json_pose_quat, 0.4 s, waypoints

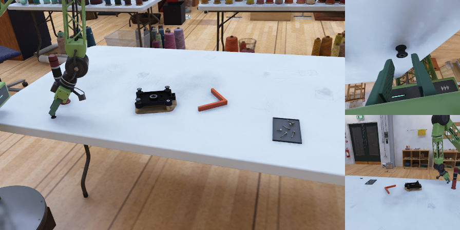R 399 111 28, -60 -13 -79, 21 -98 0, 34. Base. Camera 946 -993 653, -3 85 -52, 100 0 -7
{"arm": {"position": [0.399, 0.111, 0.028], "rotation": [0.033, 0.941, 0.099, -0.323], "gripper": 0.034}, "base": [0.000, 0.000, 0.000]}

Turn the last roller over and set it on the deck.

{"arm": {"position": [0.398, 0.109, 0.007], "rotation": [0.034, 0.941, 0.099, -0.322], "gripper": 0.030}}
